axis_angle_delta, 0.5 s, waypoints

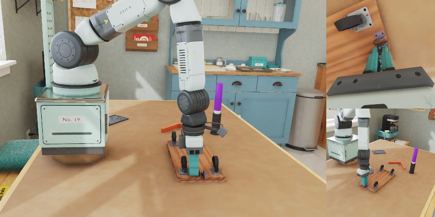R 373 -207 30, 7 -2 -100, -18 -98 1, 11. Camera 144 -1026 453, 14 95 -26, 99 -14 4

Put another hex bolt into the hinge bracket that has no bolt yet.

position: -0.2 0.4 2.4; rotation: 0.81 0.15 0.57 0.4
